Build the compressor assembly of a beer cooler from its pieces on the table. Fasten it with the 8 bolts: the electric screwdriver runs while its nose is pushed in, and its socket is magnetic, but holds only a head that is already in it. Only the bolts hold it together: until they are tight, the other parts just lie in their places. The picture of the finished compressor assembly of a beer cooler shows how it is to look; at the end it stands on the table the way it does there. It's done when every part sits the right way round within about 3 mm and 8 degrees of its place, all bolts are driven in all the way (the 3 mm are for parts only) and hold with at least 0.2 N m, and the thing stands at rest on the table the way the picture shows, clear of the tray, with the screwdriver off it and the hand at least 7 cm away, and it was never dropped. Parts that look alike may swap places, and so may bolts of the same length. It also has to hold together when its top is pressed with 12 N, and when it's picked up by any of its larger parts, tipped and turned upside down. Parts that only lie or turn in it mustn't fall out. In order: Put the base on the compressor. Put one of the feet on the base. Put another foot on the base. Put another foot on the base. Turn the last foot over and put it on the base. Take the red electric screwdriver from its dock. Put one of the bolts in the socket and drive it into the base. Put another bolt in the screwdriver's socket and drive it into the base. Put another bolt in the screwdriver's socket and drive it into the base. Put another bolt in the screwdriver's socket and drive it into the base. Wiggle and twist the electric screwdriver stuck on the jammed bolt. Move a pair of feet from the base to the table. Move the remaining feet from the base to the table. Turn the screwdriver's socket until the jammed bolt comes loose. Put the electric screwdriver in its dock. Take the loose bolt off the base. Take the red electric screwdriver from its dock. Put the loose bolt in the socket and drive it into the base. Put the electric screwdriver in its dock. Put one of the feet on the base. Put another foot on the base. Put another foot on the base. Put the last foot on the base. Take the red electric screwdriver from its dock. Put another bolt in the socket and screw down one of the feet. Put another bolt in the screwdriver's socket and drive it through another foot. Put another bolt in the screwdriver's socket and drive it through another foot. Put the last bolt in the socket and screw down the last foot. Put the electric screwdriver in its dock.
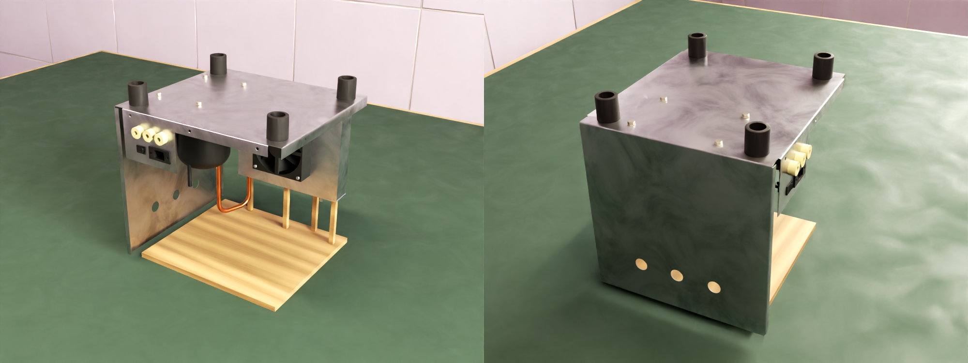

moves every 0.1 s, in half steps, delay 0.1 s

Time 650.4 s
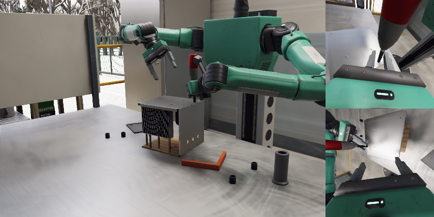C514 R503540560538581456422554532090e454497673 L529559533479544587597495526024e633547483

L505498503500534503500
L505498503501534501500
L505500503501536501500
L505500503500534503500
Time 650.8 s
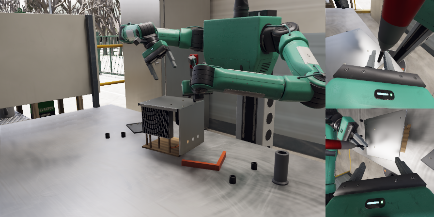C514 R503540560538581456422554532090e454497673 L530560533502543590600496500024e621547485

L504498502500522503500
L504498502500510500500
hold
hold
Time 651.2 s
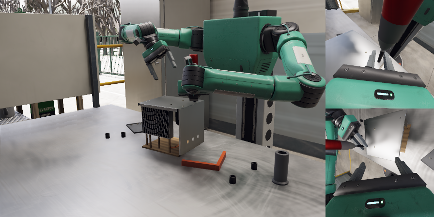C514 R503540560538581456422554532090e454497673 L530559534511543590599497489024e617547485

L501500501500498500476
hold
L501498501
hold
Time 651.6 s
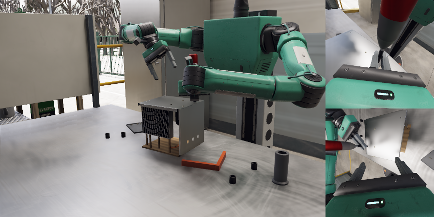C514 R503540560538581456422554532090e454497673 L531560534510542590599497490010e617547485

L499498501
hold
hold
L497498500499488501500
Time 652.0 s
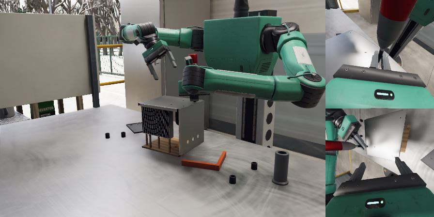C514 R503540560538581456422554532090e454497673 L531560534511542590599496489010e617547485

L496498501499472501500
L494498500499464501500
L494500500499464501500
L494500500499464501500
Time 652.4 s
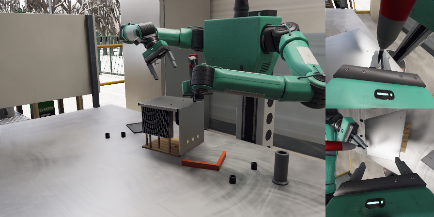C514 R503540560538581456422554532090e454497673 L530560534490543590599496512010e627548484

L493500498499464501500
L493500498499462501500
L493498498499462501500
L492500497499464501500
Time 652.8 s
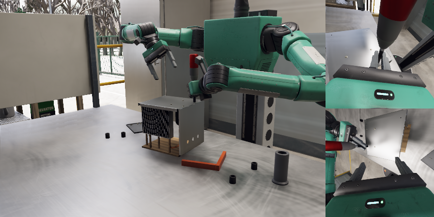C514 R503540560538581456422554532090e454497673 L529560534467543584592497538010e639547483

L493500495499464501500
L493500495497462500500
L493500495497462500500
L493500493499464501500
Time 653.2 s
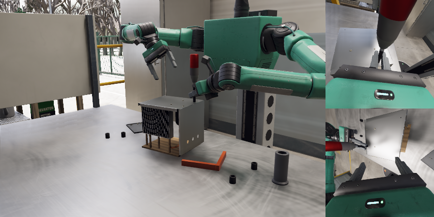C514 R503540560538581456422554532090e454497673 L528559533446543572579496561010e650545483

L493500493499462501500
L493500493497462500500e534486499
L496500493497464500500
L496500493497476500500
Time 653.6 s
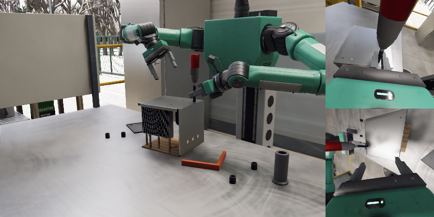C514 R503540560538581456422554532090e454497673 L527559532428542555560496580010e657542484

L499500496497490500500
L499500496
hold
hold
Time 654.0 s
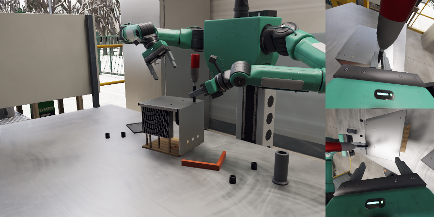C514 R503540560538581456422554532090e454497673 L527559532426543552556496583010e658541483

hold
hold
hold
hold
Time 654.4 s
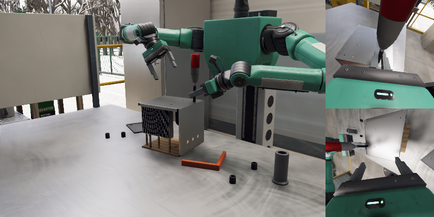C514 R503540560538581456422554532090e454497673 L527559532426543552556496583010e658541483

hold
hold
hold
hold
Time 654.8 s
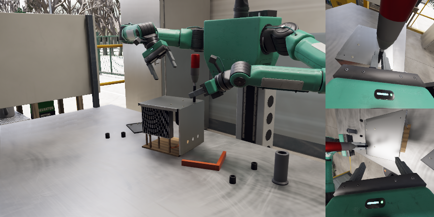C514 R503540560538581456422554532090e454497673 L527559532426542553556496582010e658541483

hold
hold
hold
hold
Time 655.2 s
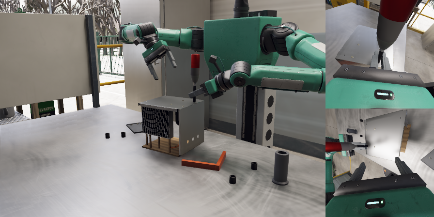C514 R503540560538581456422554532090e454497673 L527559532426542552556496583010e658541483

hold
hold
hold
hold
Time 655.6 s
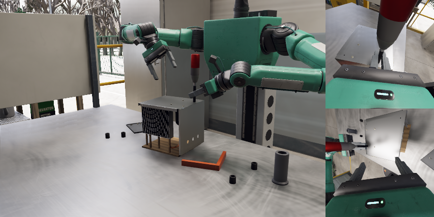C514 R503540560538581456422554532090e454497673 L527559532426542553556496582010e658541483

L499498496497498500514
hold
hold
hold
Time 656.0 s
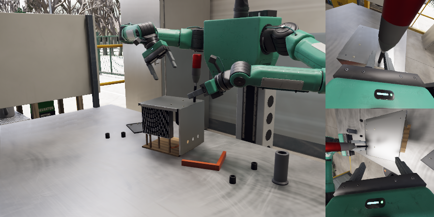C514 R503541560538581456422554532090e454497673 L527560531426543552556497583024e658541483

L503498503499504501500
L503500503499516501500
L504500504499530501500
L504498504499536501500
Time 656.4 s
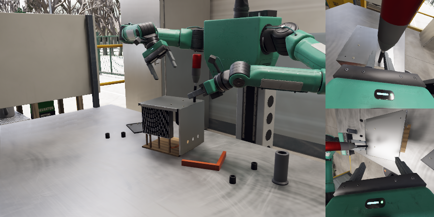C514 R503540560538581456422554532090e454497673 L527560532432543559565498576024e656543483

L503498506499536501500
L505498506499536501500
L505498506497536503500
L505498506497536503500
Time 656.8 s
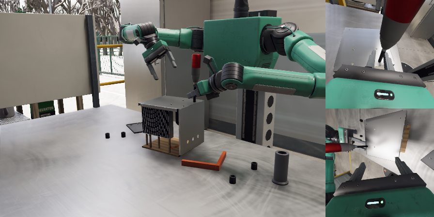C514 R503540560538581456422554532090e454497673 L528560532450543575583500556024e648546483

L505498506500536503500
L505498506500536503500
L507500505499536501500
L507498505497534500500
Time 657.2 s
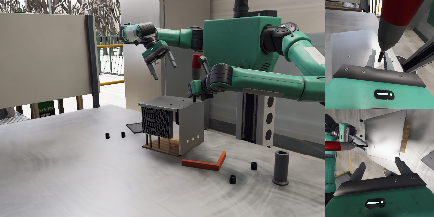C514 R503540560538581456422554532090e454497673 L529560533471542586595502531024e637548484

L505498503499534501500
L505498503499536501500
L505500503497536503500
L505498503497536503500
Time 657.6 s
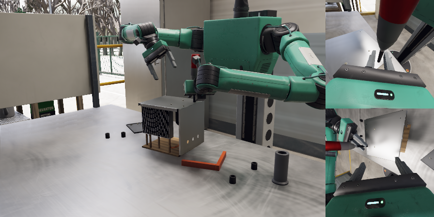C514 R503540560538581456422554532090e454497673 L530560533494543590600503505024e626548484

L505498503499532501500
L504498502499518501500
hold
hold
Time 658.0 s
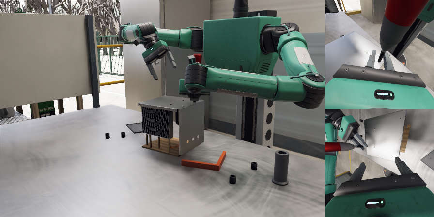C514 R503540560538581456422554532090e454497673 L530560534507544589599504490024e619547485

L501498501500500500476
hold
hold
L499498501500500500500
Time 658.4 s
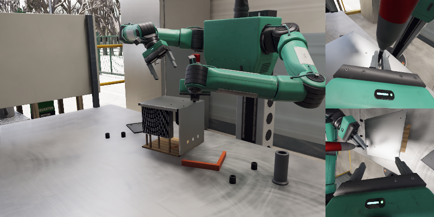C514 R503540560538581456422554532090e454497673 L531560534507544589599504490010e619547485

hold
hold
L499498501499496501500
L499498501499482501500
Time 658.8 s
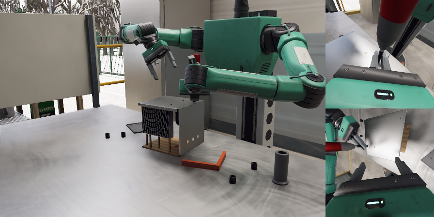C514 R503540560538581456422554532090e454497673 L531560534507544590600504491010e619547485

L497498500499470501500
L496498498500464503500
L496498498500464500500
L496498498500464500500
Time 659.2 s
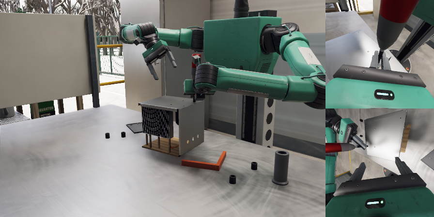C514 R503540560538581456422554532090e454497673 L530560534485544589599504515010e630548484

L495498497499464501500
L495498497499462501500
L496498496499462499500
L495498494499462499500
